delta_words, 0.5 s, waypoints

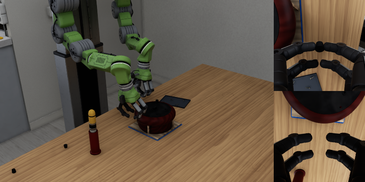R -43 770 1347, 17 98 10, 81 -9 -58, 24, tips 19 -20 130, 18 20 131, -18 20 131, -18 -20 131. L -12 795 1590, -12 99 -12, -72 0 70, 11, tips 18 13 131, 18 -13 130, -18 -9 128, -18 9 129. Base. Camera 883, -2 43 90, 100 4 0

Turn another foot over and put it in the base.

R right 57 up 44 away 53 tipaway 3 ccw 26 tipright 39 open 4t500498500i500502500m500501500r500498500 L right 41 up 58 near 59 tipnear 22 tipleft 20 close 11t500498499i500503499m500500500r500501501 B500500500
